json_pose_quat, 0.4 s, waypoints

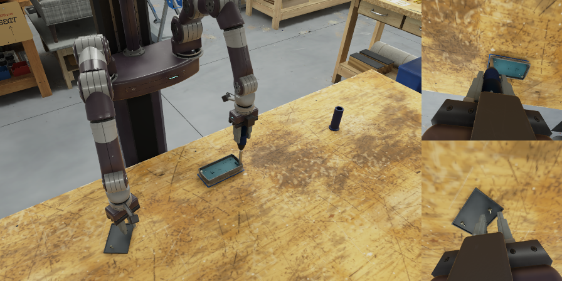R 507 -312 792, -1 1 -100, -27 96 1, 26. L 468 179 932, 0 0 -100, 0 -100 0, 37. Base. Camera 1256 -453 1767, -65 41 -65, 53 85 0
{"right": {"position": [0.507, -0.312, 0.792], "rotation": [0.003, 0.137, -0.991, -0.004], "gripper": 0.026}, "left": {"position": [0.468, 0.179, 0.932], "rotation": [0.002, -1.000, 0.000, -0.001], "gripper": 0.037}, "base": [0.000, 0.000, 0.000]}

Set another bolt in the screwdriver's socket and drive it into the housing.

{"right": {"position": [0.508, -0.312, 0.791]}, "left": {"position": [0.468, 0.179, 0.926], "rotation": [-0.001, -1.000, 0.000, -0.004], "gripper": 0.027}}
